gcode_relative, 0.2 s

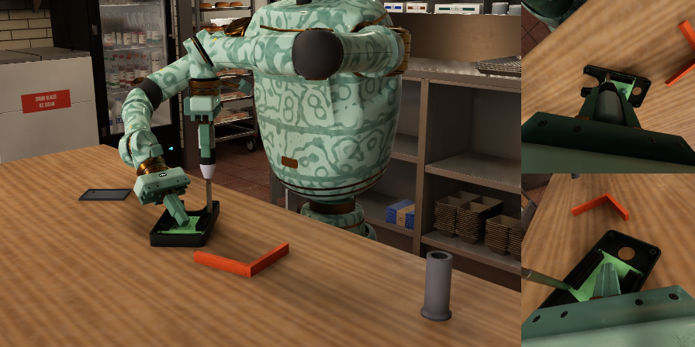R 516 54 789, 0 80 -60, 100 0 0, 0. L 437 45 927, 1 0 -100, 71 71 1, 33. Base. Camera 1209 1150 1266, -61 -74 -28, -76 64 -2

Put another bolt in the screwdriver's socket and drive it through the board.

T2 G91 G1 X0.0 Y0.0 Z0.0 A0.0 B0.0 C0.0 S23.4
